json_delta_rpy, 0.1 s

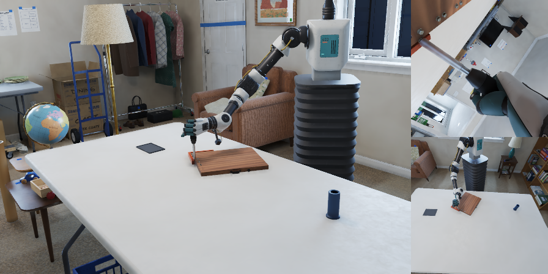R 399 -708 162, 3 -100 -3, 100 3 2, 0, tips 35 64 103, 20 38 68, 5 37 68, -9 34 62, -23 34 57. Base. Camera 2206 -254 692, -94 -17 -29, -17 98 -4

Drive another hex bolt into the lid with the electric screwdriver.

{}
